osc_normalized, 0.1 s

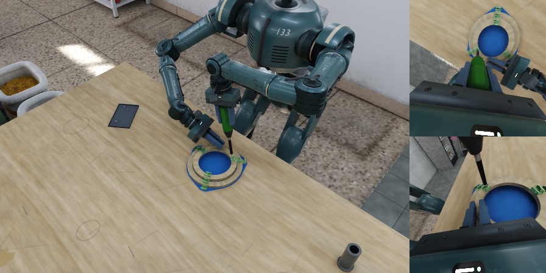R 389 19 808, -22 86 -46, 97 25 0, 8. L 394 53 956, 4 22 -98, 26 -94 -20, 33. Base. Camera 1043 619 1759, -48 -51 -72, -70 71 -3

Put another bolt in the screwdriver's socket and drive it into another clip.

[0.000, 0.000, 0.000, 0.000, 0.000, 0.000, 0.83, -0.003, 0.001, -0.013, 0.000, 0.000, 0.000, 1.00, 0.000, 0.000, 0.000]
